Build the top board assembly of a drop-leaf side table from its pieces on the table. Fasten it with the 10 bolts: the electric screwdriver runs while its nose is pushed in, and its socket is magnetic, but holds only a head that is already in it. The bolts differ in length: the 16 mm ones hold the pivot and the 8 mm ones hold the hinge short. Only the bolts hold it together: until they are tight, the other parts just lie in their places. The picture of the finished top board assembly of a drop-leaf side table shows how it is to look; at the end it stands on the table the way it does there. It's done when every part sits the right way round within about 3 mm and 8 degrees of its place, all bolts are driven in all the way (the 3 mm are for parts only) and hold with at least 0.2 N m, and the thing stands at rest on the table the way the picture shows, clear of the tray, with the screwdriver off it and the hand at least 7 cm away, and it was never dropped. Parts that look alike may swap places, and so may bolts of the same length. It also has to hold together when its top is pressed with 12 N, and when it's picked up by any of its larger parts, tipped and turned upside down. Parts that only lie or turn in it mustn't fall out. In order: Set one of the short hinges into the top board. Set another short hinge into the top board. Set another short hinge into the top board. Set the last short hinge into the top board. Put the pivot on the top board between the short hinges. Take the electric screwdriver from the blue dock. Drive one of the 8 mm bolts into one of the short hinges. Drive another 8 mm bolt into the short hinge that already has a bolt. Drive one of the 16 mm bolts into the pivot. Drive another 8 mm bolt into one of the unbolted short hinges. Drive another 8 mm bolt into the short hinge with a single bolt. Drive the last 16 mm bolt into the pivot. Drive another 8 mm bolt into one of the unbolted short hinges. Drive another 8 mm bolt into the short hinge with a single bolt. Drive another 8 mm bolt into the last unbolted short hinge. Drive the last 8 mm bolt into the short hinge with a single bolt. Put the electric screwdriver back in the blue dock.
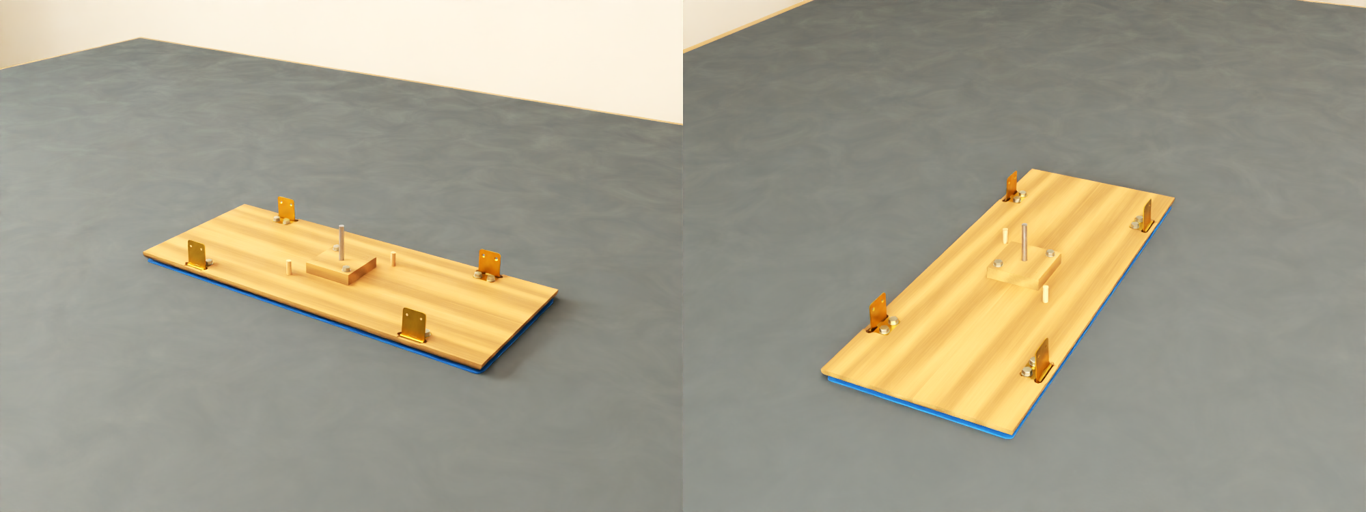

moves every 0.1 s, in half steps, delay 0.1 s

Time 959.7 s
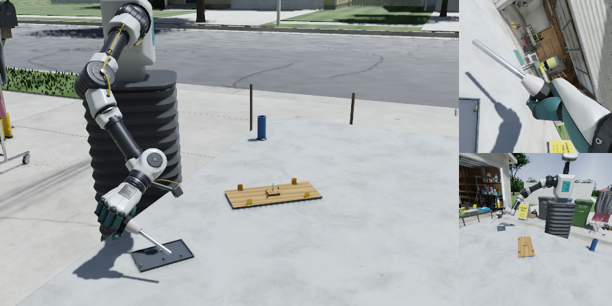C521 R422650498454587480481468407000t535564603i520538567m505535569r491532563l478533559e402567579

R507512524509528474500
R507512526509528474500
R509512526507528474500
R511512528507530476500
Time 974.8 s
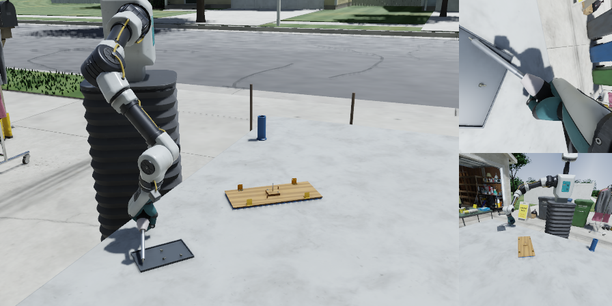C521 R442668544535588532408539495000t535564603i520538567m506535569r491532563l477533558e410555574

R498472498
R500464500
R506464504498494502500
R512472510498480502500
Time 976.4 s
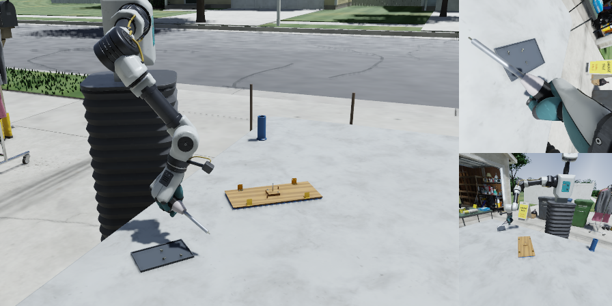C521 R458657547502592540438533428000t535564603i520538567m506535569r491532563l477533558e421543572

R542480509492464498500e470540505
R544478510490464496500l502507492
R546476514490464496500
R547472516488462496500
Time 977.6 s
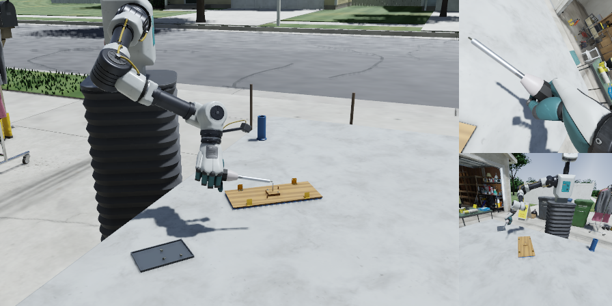C521 R489643555488598513513515402000t535564603i520538567m506535569r491532563l478533558e415561576

R553460528486466490500
R555458532484466487500
R555456526484468487500
R554456502483470485500
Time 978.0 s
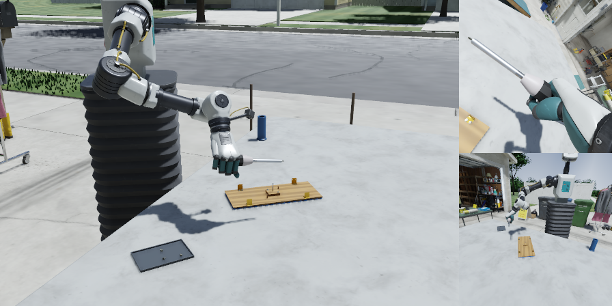C521 R500636560493600500538503407000t535564603i520538567m506535569r491532563l478533558e414566578

R555456478481470483500
R551458460479472483500
R546458456477474485500
R538458453474474487500
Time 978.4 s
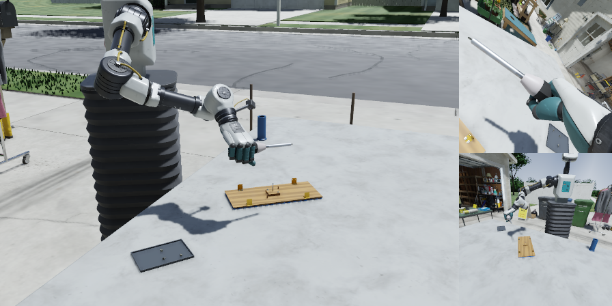C521 R512627554505599486555485418000t535564603i520538567m506535569r491532563l478533558e416562576

R530458457472476489500
R523464461470478493500
R521470463468480495500
R519476467468480497500
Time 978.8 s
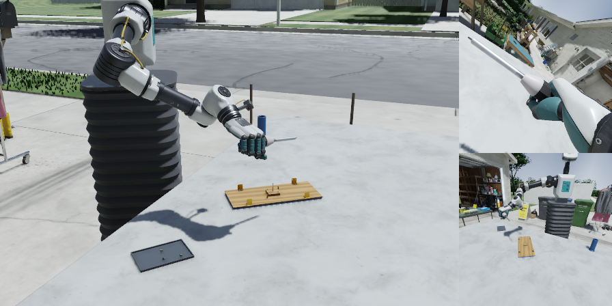C521 R518620544515593467567466434000t535564603i520538567m506535569r491532563l478533558e417557575

R515482473466482501500
R515488481466484503500
R514492487466484505500l499509492
R516494491466486507500
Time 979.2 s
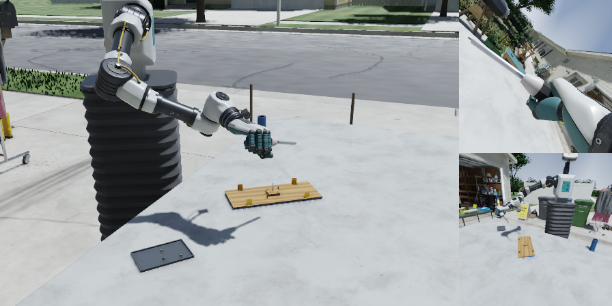C521 R522617537519583448575454453000t535564603i520538567m506535569r491532563l478533558e416570580

R516500497466488511500
R520504505468488513500
R522506511468488513500
R525508517467488515500
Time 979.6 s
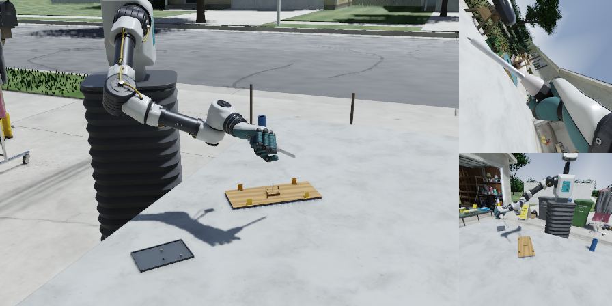C521 R526617536518570431583451473000t535564603i520538567m505535568r491532563l477533558e418582588

R527512525469488517500
R531512533469488517500r499510488
R535512539469486517500l501509492
R540512545471486519500
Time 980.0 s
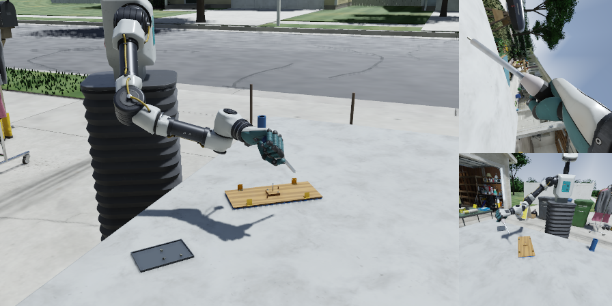C521 R532620540517554417590458491000t535564603i520538567m505535568r491532563l477533558e425593597

R542510548471488519500
R546508554473488519500i501509490l501509491
R550510558473486521500
R552508566473484521500
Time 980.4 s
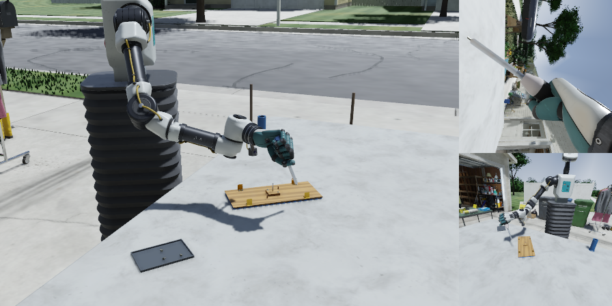C521 R542623550518537409596472507000t535564603i520538567m505535568r491532563l477533557e433599608

R551506572473484519500
R555502576473484519500
R557500578473484519500
R559496580473482519500
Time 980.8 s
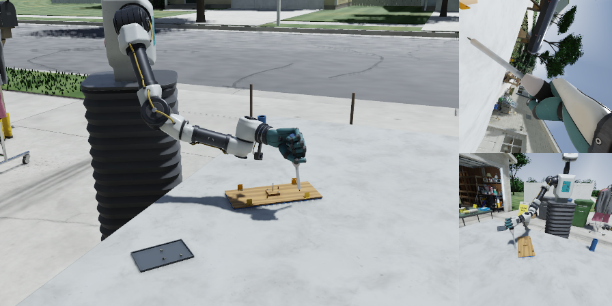C521 R554624565524520405597490522000t535564603i520538567m505535568r491532563l477533557e442603619

R553496576477484517500i501509491
R542504562484488511500
R526514543488490508500
R511522520
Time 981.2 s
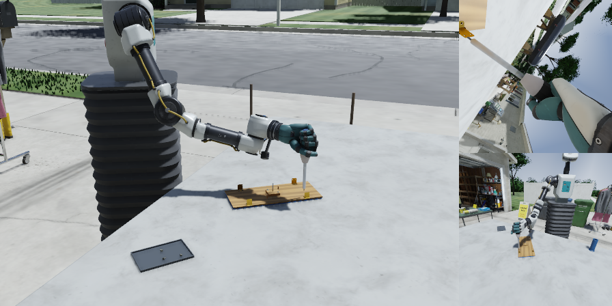C521 R565625579532508405595504532000t535564603i520538567m505535568r491532563l477533557e450603626

R500520506r500510489
hold
R496498502
R498496502
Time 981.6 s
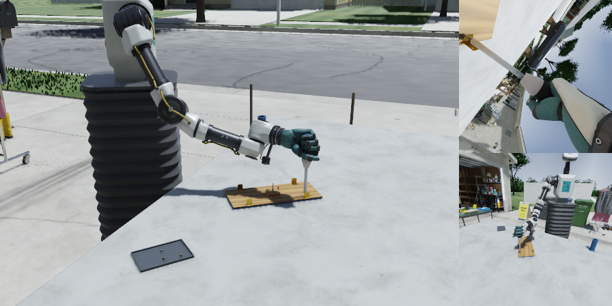C521 R566629580533506406594506534000t535564603i520538567m506535568r491532563l477533557e450603626

R498496502
R498494502502500500500r499510489l501509492
hold
hold
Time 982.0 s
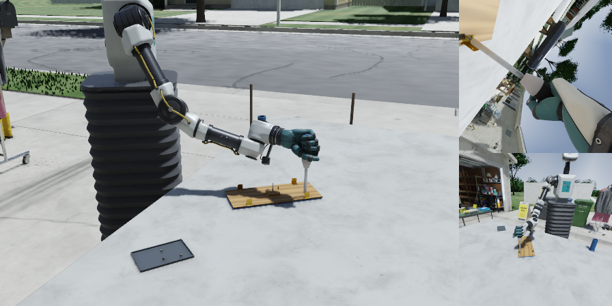C521 R566629581534507406594506534000t535564603i520538567m506535568r491532563l477533557e450603626

R498494502502500500500
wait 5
Rr498510489
hold
hold
Ri500509491
hold
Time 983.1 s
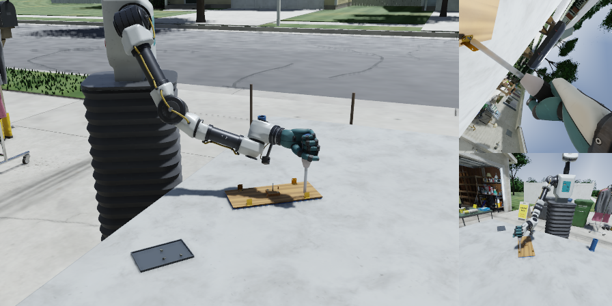C521 R566629581534507406594505534000t535564603i520538567m505535568r490532563l477533557e450603626

Rr499510489
hold
hold
Ri501509491
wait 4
Rr500510489
hold
hold
Rm499510494
hold
Rr499510489
hold
hold
Rm500510493
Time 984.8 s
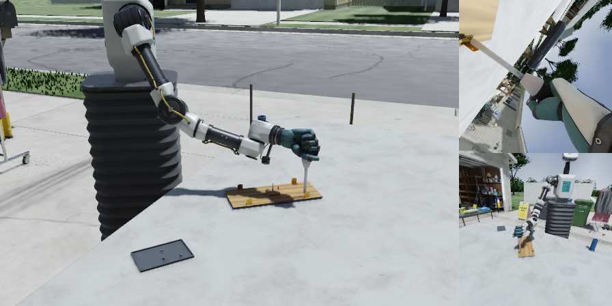C521 R566629581534507406594505534000t535564603i520538567m505535569r491532563l477533557e450603626

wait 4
Rm500510493
R496498498
R496500492
R494500492502500498500
R496498496
Rr498510488
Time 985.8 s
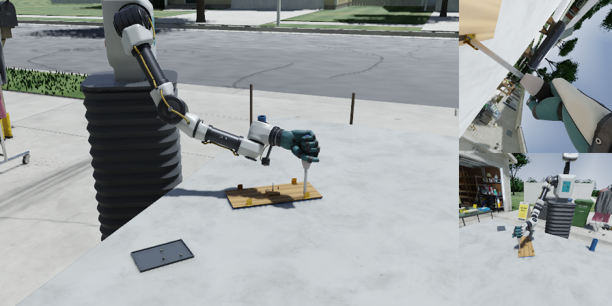C521 R565630579534507406594504534000t535564603i520538567m505535568r491532563l477533557e450603625

R498498502
hold
R498498502
hold
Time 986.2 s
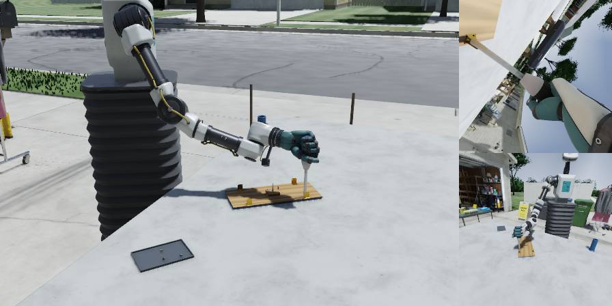C521 R565630579534507406594504534000t535564603i520538567m505535568r490532563l477533557e450603625

R498500502
R498500504
R496498508m501510493r499510488
hold
hold
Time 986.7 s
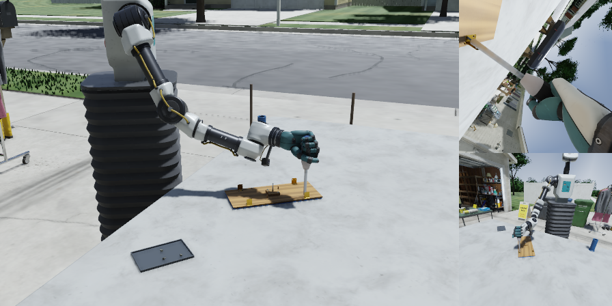C521 R565631580534508406594505534000t535564603i520538567m506535569r491532563l477533557e450603626

R498494500i501509491r499510488
R498494494m500510493
R496494492
R498496496
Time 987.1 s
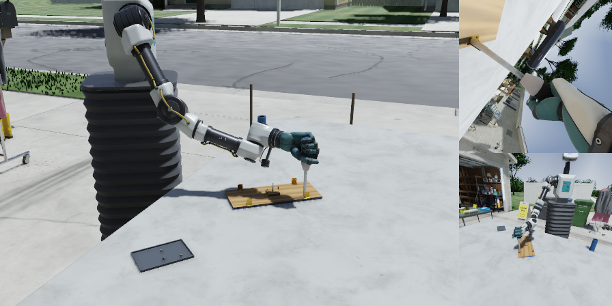C521 R565631579534507406594504534000t535564603i520538567m506535568r491532563l477533557e450603625

R500498502
R504498508
R504498510m499510493
Rr500510488
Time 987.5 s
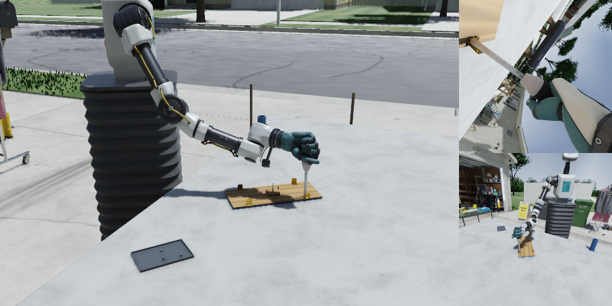C521 R566631579534508406594505534000t535564603i520538567m506535568r491532563l477533557e451602626

R496500504
R490498500
R488498500
hold
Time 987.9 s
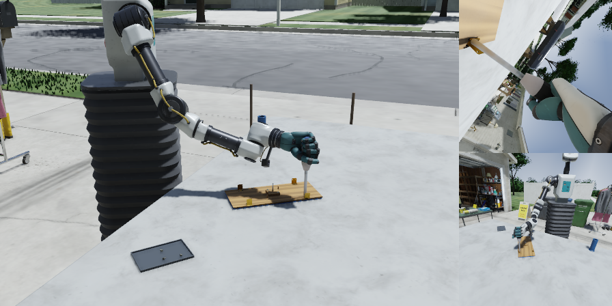C521 R565632579534508406594504534000t535564603i520538567m505535568r491532563l477533557e450603625

R498496502r499510488
R504496498
R508496498
hold
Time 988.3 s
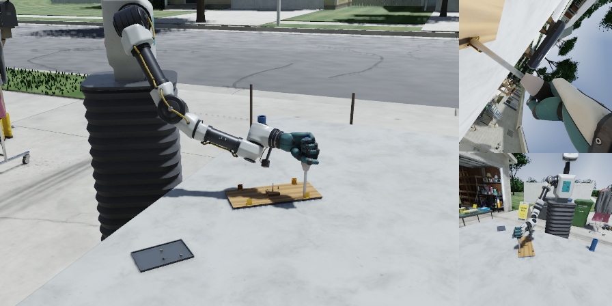C521 R565632579534508406594505534000t535564603i520538567m505535568r491532563l477533557e451602625

R500496502
R496496504
R494496506m500510493l501509493
hold
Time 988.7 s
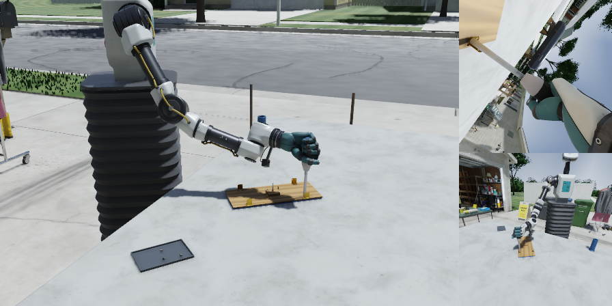C521 R565632579534509406594505534000t535564603i520538567m505535568r491532563l477533557e451602625

R496494504r499510488
hold
hold
hold
Rl501509492
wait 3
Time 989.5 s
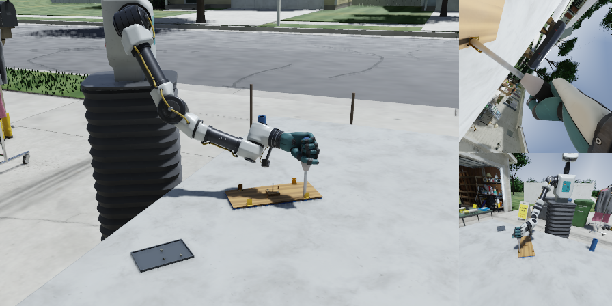C521 R565631579534508406594505534000t535564603i520538567m505535568r491532563l477534557e451602625

R498498500
R496500500r498510488
R496504500
R496504500
Rr499510488
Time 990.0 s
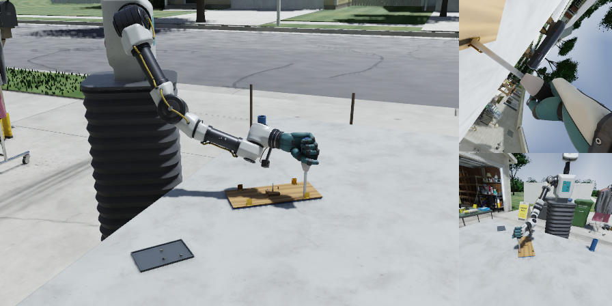C521 R565632579534508406594504534000t535564603i520538567m505535568r490532563l477534558e451602625

R498502502
Rm501509492
R496502504
R494500502
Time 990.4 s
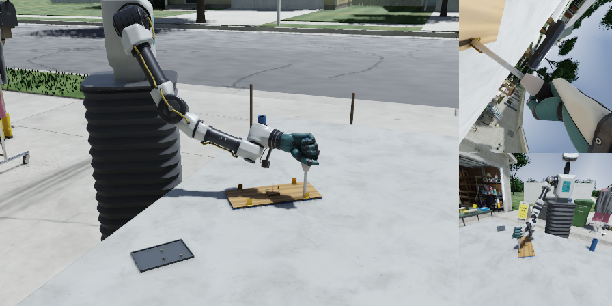C521 R565632579534509406594504534000t535564603i520538567m506535568r491532563l477534557e451602625

hold
R496502500
Rm500510493
hold
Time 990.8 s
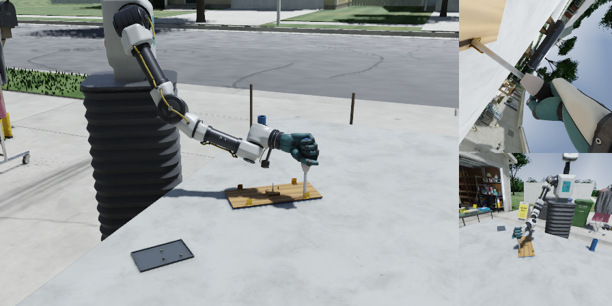C521 R565632579534509406594504534000t535564603i520538567m506535568r491532563l477534557e451602625

R498500502
Rm499510493
hold
hold
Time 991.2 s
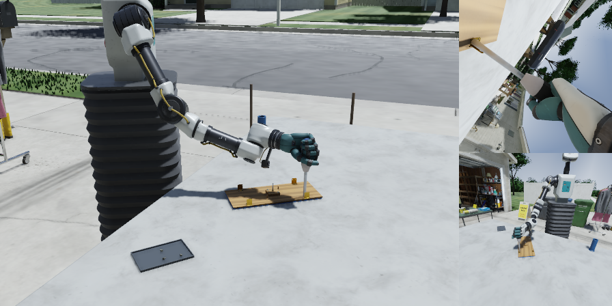C521 R565632579534509406594504534000t535564603i520538567m505535568r491532563l477534557e451602625

hold
Rr500510488
hold
hold
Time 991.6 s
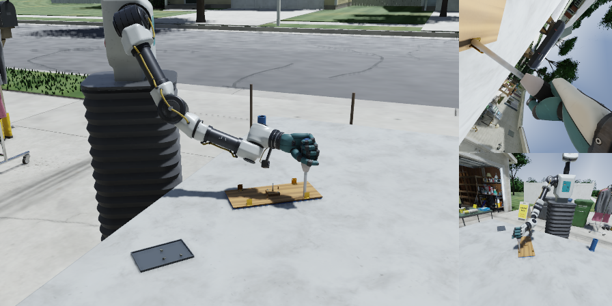C521 R565632579534509406594504534000t535564603i520538567m505535568r491532563l477534557e451602625

Rr499510488
R496502504
hold
R496504504
hold
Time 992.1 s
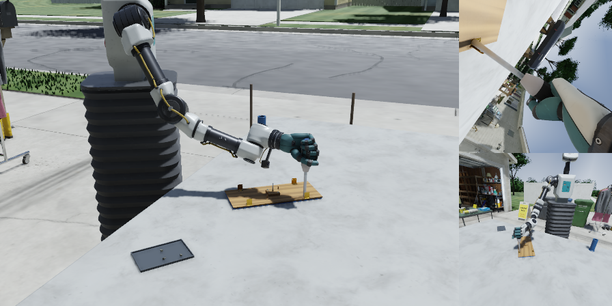C521 R565633579534509406594504534000t535564603i520538567m505535568r491532563l477534557e451602625

hold
hold
hold
R496504502m500509492
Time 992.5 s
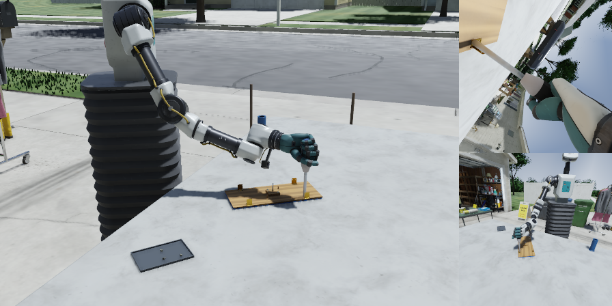C521 R565633579534509406594504534000t535564603i520538567m505535568r491532563l477534557e451602625

hold
hold
hold
hold
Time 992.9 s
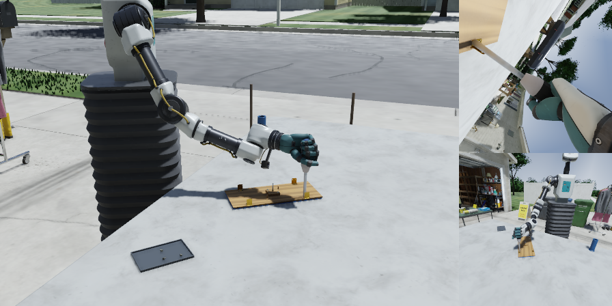C521 R565633579534509406594504534000t535564603i520538567m505535568r491532563l477534557e451602625

hold
R498504502
hold
Rm501510493
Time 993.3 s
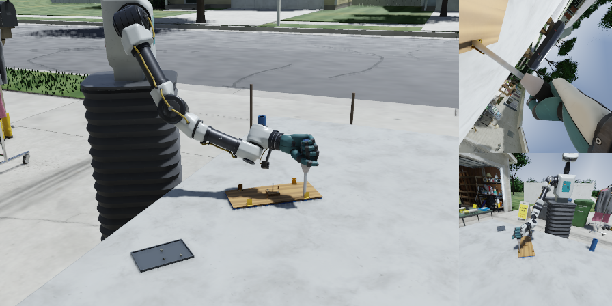C521 R565633579534509406594504534000t535564603i520538567m505535568r491532563l477534558e451602625

hold
hold
Rm500510493
hold
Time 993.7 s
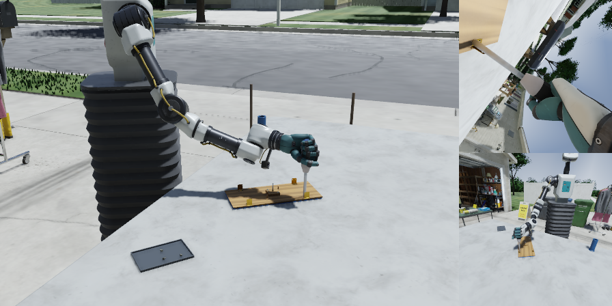C521 R565633579534509406594504534000t535564603i520538567m506535568r491532563l477534558e451602625

hold
Rr498510488
hold
hold
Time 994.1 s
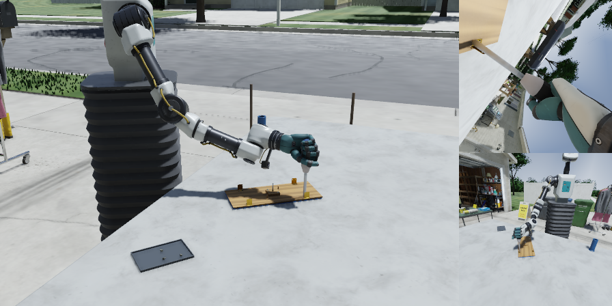C521 R565633579534509406594504534000t535564603i520538567m506535568r490532563l477534558e451602625

Rm499510493r499510488
hold
hold
hold
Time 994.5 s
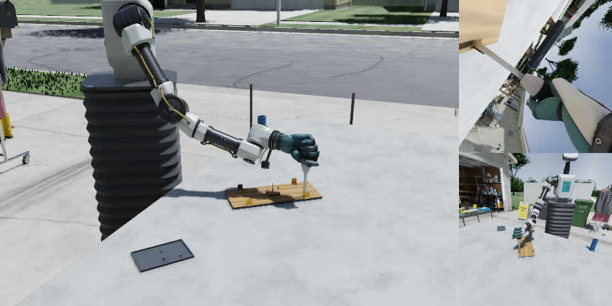C521 R565633579534509406594504534000t535564603i520538567m505535568r490532563l477534558e451602625

hold
R498500504496494500500l500509492
R502496506496484500500
R497492518486486498500
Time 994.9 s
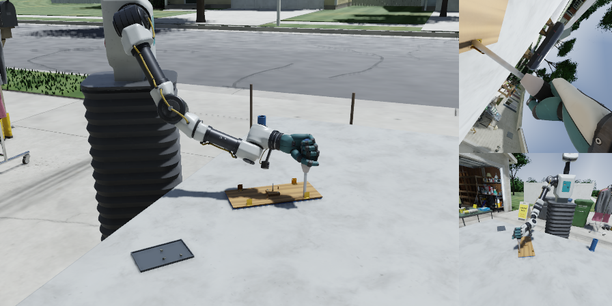C521 R566633579538509408592504539000t535564603i520538567m505535568r490532563l477534557e450602623

R491492536474492495500
R486492550464498493500
R486494556460500493500m500510493
R484498555460500493500r500510488
